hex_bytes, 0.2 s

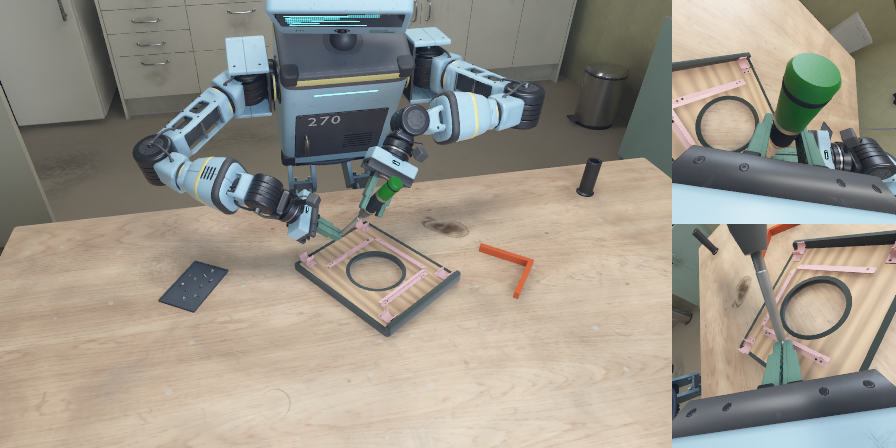R -10 784 1000, 74 65 14, -7 29 -95, 1. L 70 674 951, -41 67 -62, -85 -52 0, 31. Base. Camera 876, -1 60 80, 100 1 0

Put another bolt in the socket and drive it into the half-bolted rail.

800800800800800800FF680B80B7F96827FF929FFF800800800
